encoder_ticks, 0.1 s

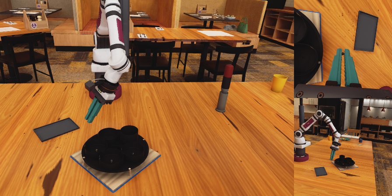R joints -10 38 106 -51 60 -109, 375 -42 83, -6 -46 -89, -76 -56 34, 6. Camera 1101 59 519, -89 13 -44, 13 99 4
1931,2483,3253,1465,2726,807,6

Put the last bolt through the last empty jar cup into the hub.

1963,2475,3196,1618,2698,551,0
